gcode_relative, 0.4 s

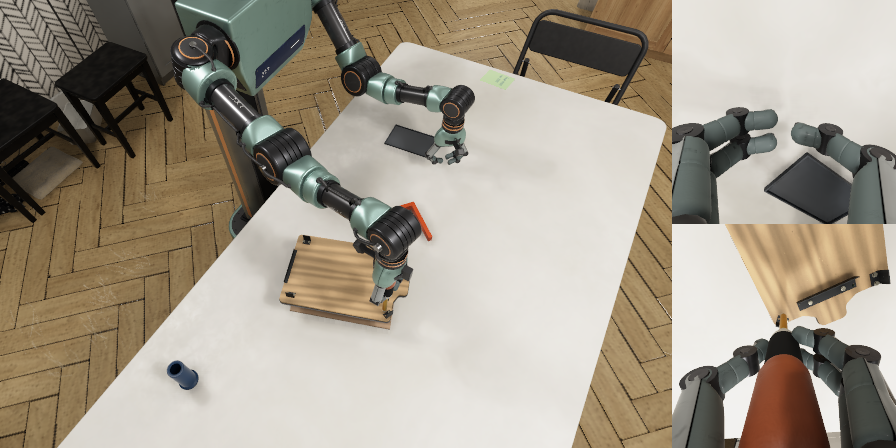R 675 -408 210, -2 1 -100, 3 100 1, 18, tips 0 -20 145, 12 15 146, -12 16 146. L 594 135 41, 0 0 -100, -75 -67 0, 11, tips 0 15 130, 12 -13 131, -12 -13 131. Base. Camera 838 -795 1088, -33 45 -83, 85 52 -5

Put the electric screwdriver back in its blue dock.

T1 G91 G1 X-1.1 Y1.2 Z4.1 A-0.7 B0.1 C-44.9 S3.4
T2 G91 G1 X0.0 Y0.0 Z0.0 A0.0 B0.0 C0.0 S10.4
